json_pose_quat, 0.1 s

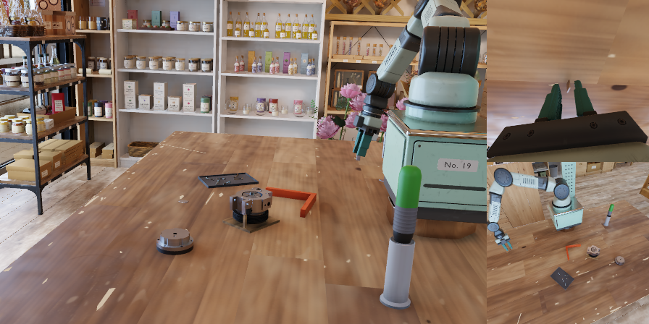R 106 -553 31, 22 6 -97, -26 96 0, 26. Camera 312 1167 430, 10 -96 -26, -99 -11 3
{"arm": {"position": [0.106, -0.553, 0.031], "rotation": [0.113, -0.132, 0.985, 0.016], "gripper": 0.026}}

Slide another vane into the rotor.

{"arm": {"position": [0.108, -0.553, 0.031], "rotation": [0.101, -0.050, 0.994, 0.006]}}
